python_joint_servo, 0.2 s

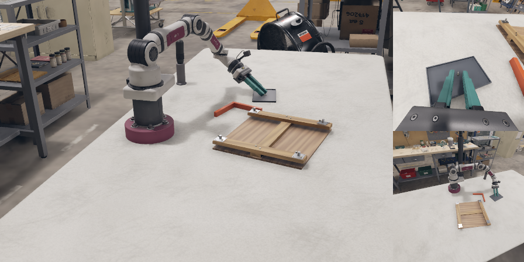R joints -77 78 55 -85 81 -76, 310 462 778, 79 -21 -58, -25 -97 0, 20. Camera 624 -1317 1419, -30 86 -41, 95 31 -4
arm.servo_j([-1.344, 1.356, 0.956, -1.481, 1.410, -1.321])
arm.gripper.move(0.020)

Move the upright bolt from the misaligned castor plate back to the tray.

arm.gripper.move(0.021)
